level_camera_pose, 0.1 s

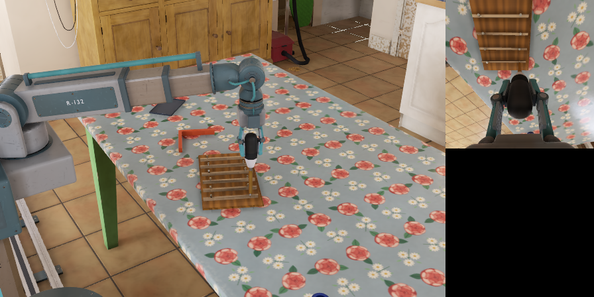R 66 738 1281, 0 100 0, 99 0 13, 36. Base. Camera 914, -1 50 87, 100 2 0
R517684570500600500599500513036 B500500500

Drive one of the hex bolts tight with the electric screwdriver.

R517685570500600500594500467020
